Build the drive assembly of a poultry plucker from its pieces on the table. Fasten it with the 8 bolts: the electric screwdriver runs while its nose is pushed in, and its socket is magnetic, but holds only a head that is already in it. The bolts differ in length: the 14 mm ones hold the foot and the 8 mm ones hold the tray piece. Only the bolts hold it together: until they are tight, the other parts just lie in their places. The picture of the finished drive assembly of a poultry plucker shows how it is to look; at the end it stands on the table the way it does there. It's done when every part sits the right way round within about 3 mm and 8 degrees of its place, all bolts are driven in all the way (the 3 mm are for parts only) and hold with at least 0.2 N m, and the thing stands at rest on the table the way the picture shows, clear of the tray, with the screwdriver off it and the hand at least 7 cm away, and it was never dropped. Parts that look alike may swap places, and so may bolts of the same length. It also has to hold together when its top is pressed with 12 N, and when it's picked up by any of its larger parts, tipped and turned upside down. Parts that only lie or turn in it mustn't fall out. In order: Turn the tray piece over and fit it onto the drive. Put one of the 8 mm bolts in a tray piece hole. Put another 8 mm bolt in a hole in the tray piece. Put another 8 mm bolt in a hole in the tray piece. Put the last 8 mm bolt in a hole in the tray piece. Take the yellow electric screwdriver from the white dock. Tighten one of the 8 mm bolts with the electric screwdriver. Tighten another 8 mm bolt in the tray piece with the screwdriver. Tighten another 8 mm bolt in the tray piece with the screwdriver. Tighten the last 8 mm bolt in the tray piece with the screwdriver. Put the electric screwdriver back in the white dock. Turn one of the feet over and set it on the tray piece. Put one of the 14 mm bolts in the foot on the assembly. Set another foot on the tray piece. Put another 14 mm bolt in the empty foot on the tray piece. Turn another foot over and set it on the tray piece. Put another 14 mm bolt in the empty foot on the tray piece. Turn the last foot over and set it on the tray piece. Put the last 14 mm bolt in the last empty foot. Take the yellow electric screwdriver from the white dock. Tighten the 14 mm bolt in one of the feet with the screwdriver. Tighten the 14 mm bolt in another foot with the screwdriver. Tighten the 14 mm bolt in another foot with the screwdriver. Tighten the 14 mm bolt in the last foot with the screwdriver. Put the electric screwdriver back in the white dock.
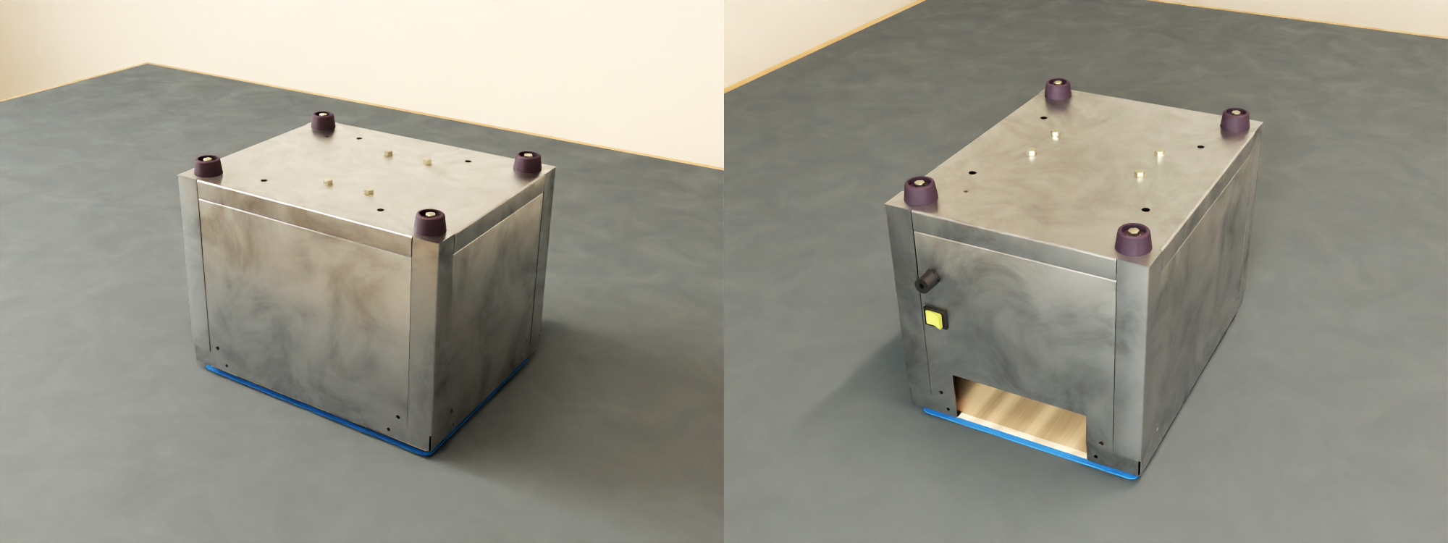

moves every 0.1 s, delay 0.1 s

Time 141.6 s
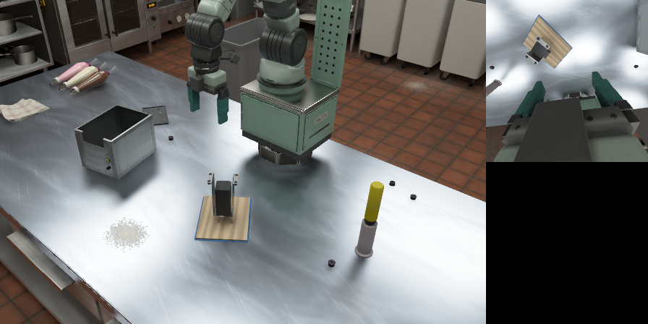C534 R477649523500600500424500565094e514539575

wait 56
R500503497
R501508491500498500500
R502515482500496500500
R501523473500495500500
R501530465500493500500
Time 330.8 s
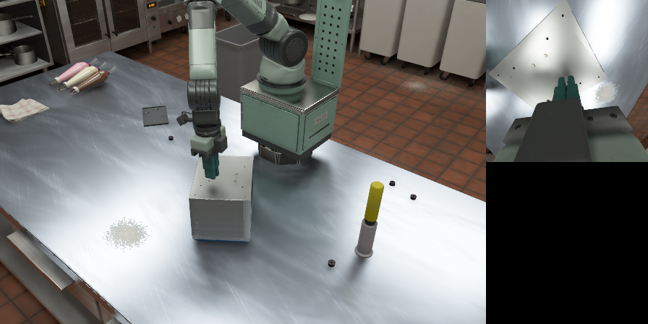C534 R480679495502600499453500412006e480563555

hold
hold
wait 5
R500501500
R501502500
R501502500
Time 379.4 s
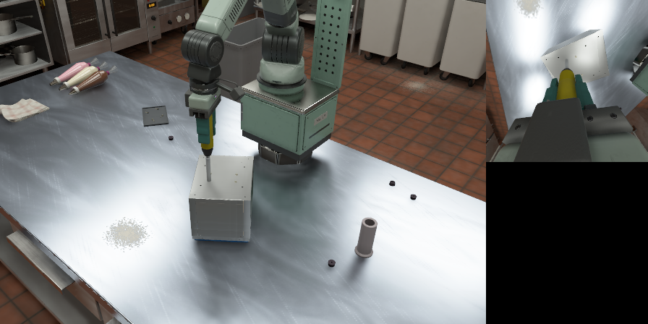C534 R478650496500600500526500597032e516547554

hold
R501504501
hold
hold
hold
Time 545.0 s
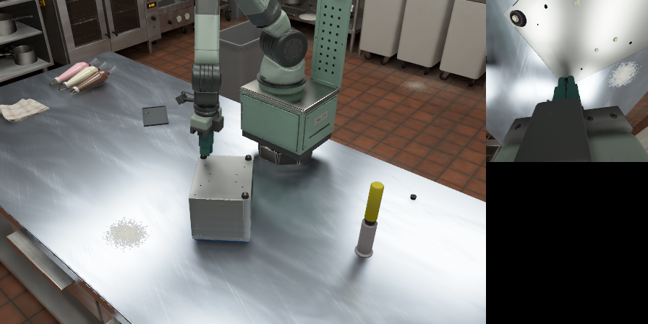C534 R474679523495600502459500409006e484553568

hold
hold
R500503501
R500502501
R500502502
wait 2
R499502501
R499502500
hold
R500502499
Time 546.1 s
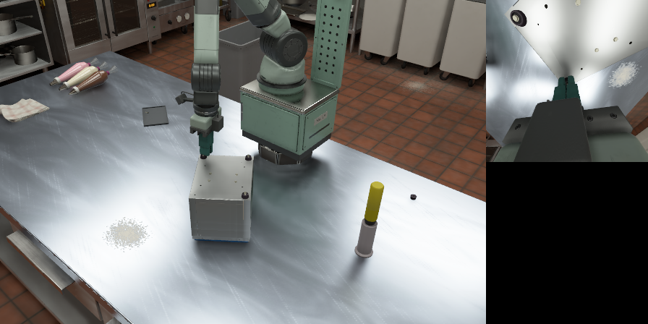C534 R474679523496600502459500409006e484553568

hold
hold
R501501499
hold
hold
hold
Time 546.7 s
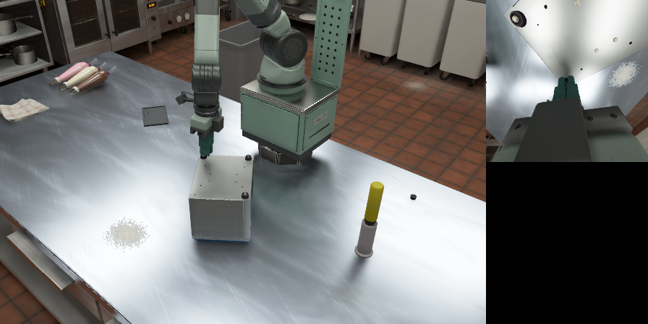C534 R474679523495600503459500409006e484553568

R501502500
R501502501
R501502502
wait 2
R500502502
R500502501
hold
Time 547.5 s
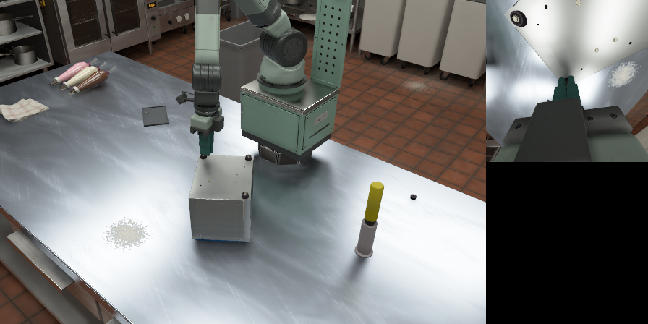C534 R474679523495600502459499409006e484553568

R500503500
hold
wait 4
R500501500
R502497499
R503493499
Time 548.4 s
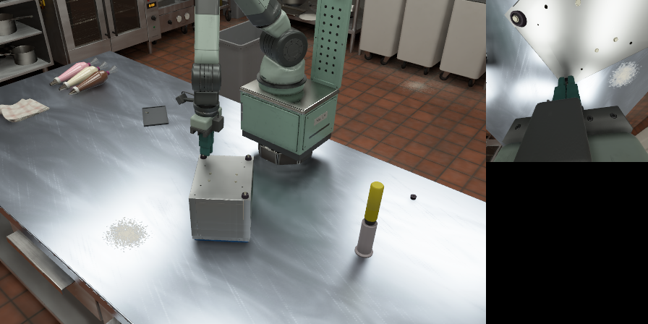C534 R475679523495600502459500409006e484553568

R503490498
R503492499
hold
hold
hold
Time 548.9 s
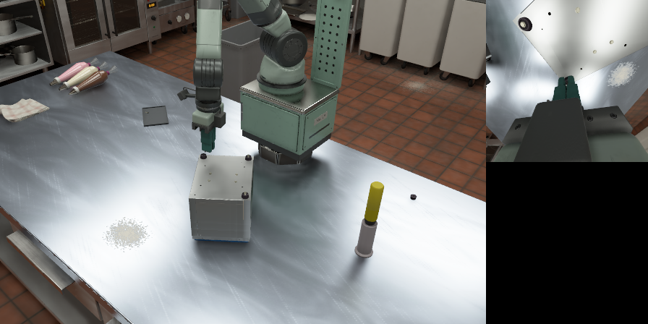C534 R476675523495600502459500409006e486551570

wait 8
R498502501
R495505503
R496506503
R498506502
R500504501
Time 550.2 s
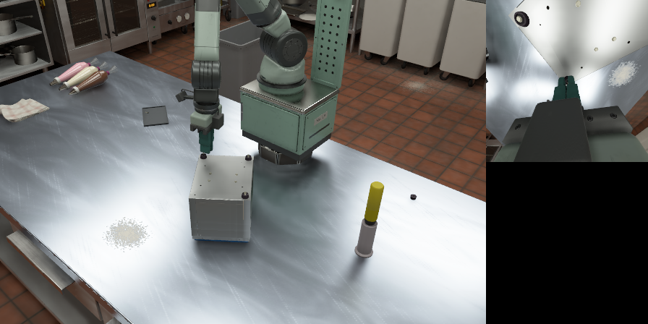C534 R475677523496600502459500409006e485552570

R500502500
R500501499
hold
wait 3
R500501500
R500503500
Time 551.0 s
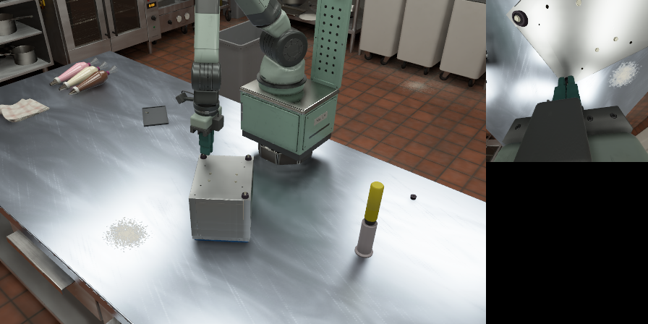C534 R475678523495600502459500409006e484553569

R500503500
R500502500
hold
hold
hold
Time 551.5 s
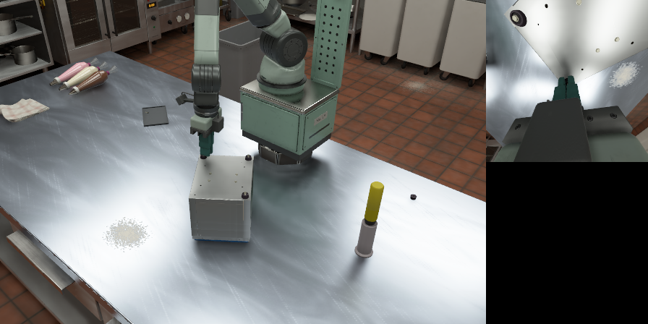C534 R475679523496600502459500409006e484554568

hold
R500500500500499499500
R500502500499495499500
R500504501499490500500
R500504502500485500500
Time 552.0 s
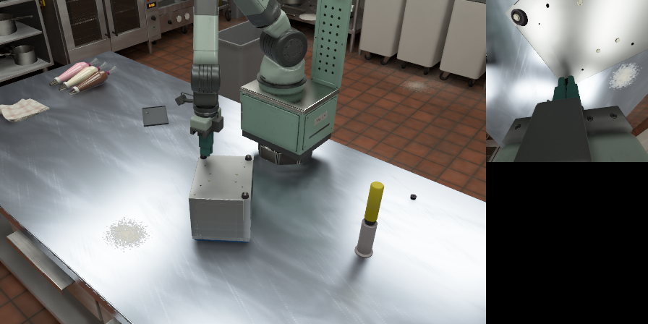C534 R474680523496600502462500408006e483554568

R500503503500481500500
R500502503500478500500
R500502502500477500500
R500503501500478500500
R500503501500478500500
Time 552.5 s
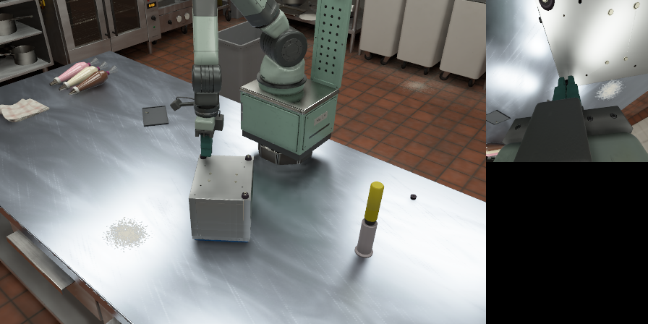C534 R474681525495600500500500400006e480555571

R500503501500477499500
R500503502500477499500
R501503502500478499500e489506508
R501503503501477500500
R500503503501476500500
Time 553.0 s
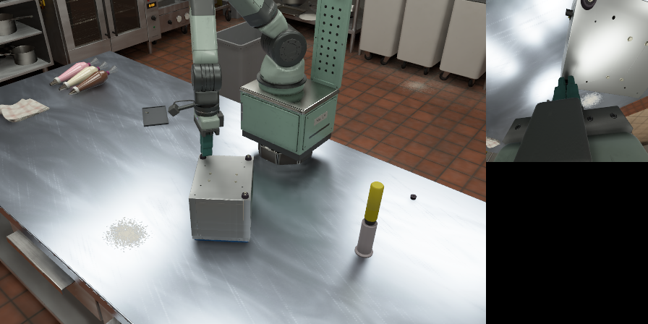C534 R474681525496600498541500409006e476556575

R499503504500477499500
R499503504500478499500
R498503503501477499500
R498503502501477500500
R498503502501477500500
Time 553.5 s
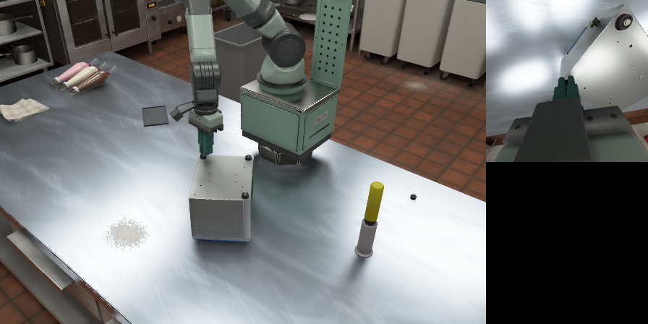C534 R474681526497600497575500434006e472559580

R499503501501477500500
R499503501501477499500
R499503501500479499500
R499503501500481500500
R500503501500485500500
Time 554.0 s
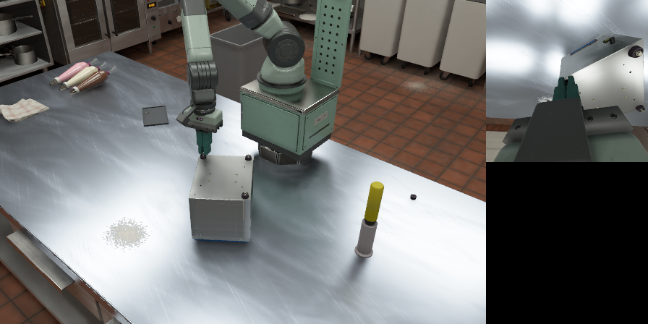C534 R473681527499600496594500466006e468561583

R500503501501494499500
R501503501501508499500
R503503501501522500500e505497492
R504502500500537500500
R504502499500547500500
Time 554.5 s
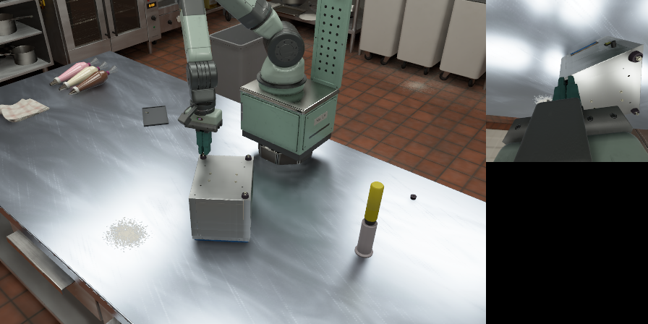C534 R473681527498600496593500464006e468561583

R503502497501553500500
R502502495501556500500
R501502495500557500500
R500502495499556500500
R499502495499557501500
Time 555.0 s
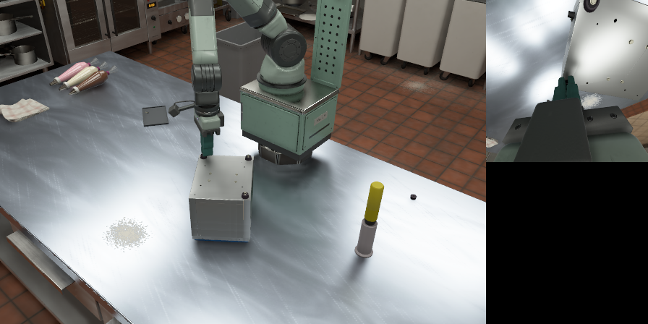C534 R475681525496600500525500403006e477556573

R498502495500557501500
R497502495500556500500
R496502495500556500500
R496502496500556501500
R496502497500556501500
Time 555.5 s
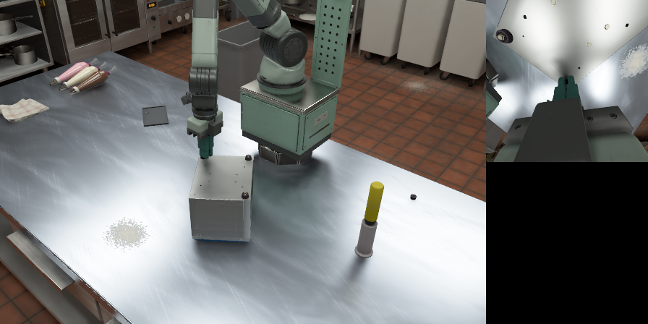C534 R474681522498600504422501437006e486554564

R495503499499556501500
R495503500499557501500
R495503500500555500500
R494503501500557500500
R495503502500556501500
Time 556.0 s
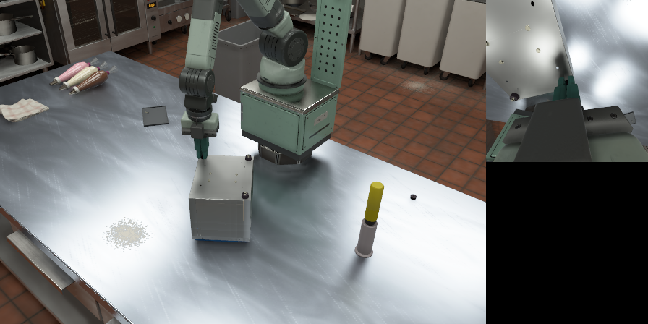C534 R471681522502600504406501533006e490554559

R495503503500557501500
R496503504500555501500
R497502504500557501500
R498502504500556502500e509498495
R499502504500557501500
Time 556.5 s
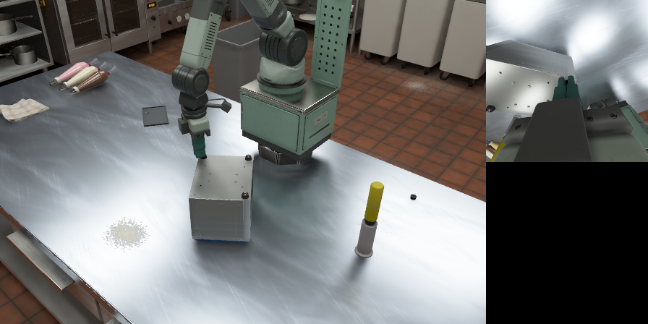C534 R470681524505600501481500598006e495553557

R500502504500556501500
R501502504500556501500
R502502503500556501500
R503501503500557501500
R504501502500556501500
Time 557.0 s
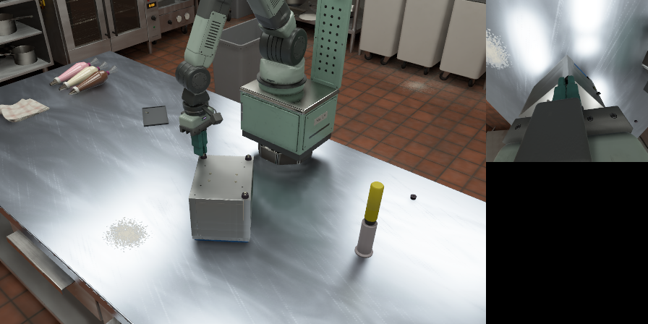C534 R470681526503600497575500567006e502552553

R504501501500556500500
R504501500500556500500
R504501499500556500500
R504501498500556501500
R504501497500555501500
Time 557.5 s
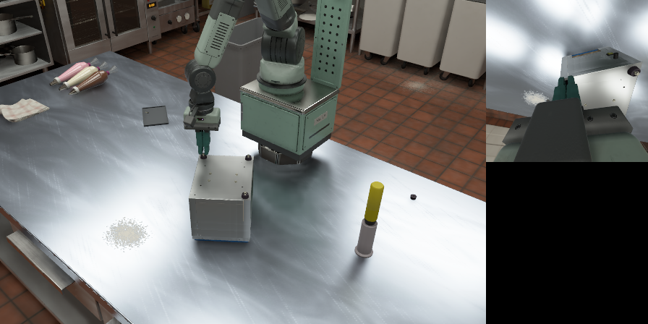C534 R473681527499600496596499471006e513552547

R504501496500554500500
R503501496500547500500
R502501496500535500500
R501501496500522500500e516509487
R500500498500511500500
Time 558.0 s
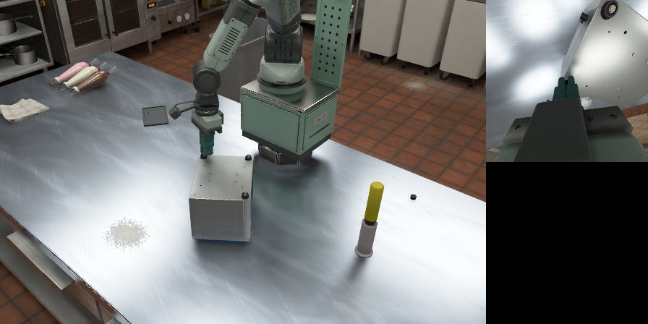C534 R474681526496600498544500410006e523556539

R500499498e509504495
R500498499
R500497498e506501498
hold
hold
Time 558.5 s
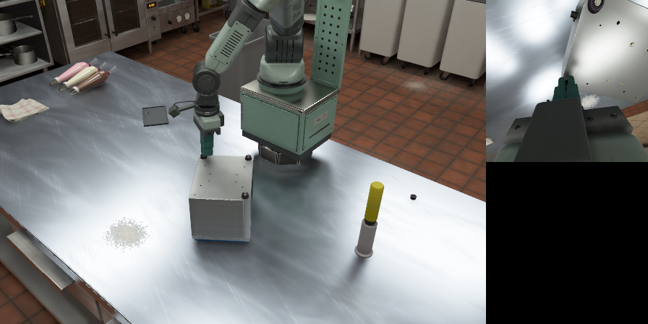C534 R475681526496600499538501408006e526558537

R500497499
hold
hold
hold
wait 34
R500497499499500500514
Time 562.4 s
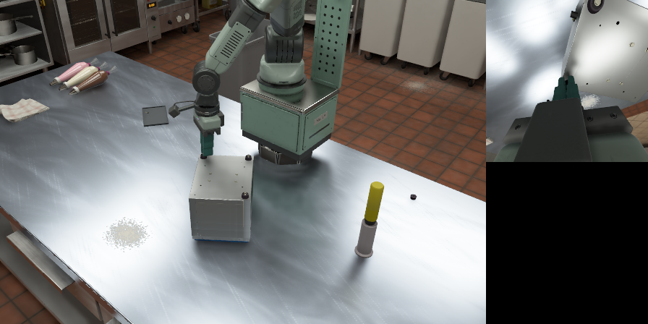C534 R475681525496600499539501408006e526558537

R500497499499500500505
hold
hold
R500499500
R500492500
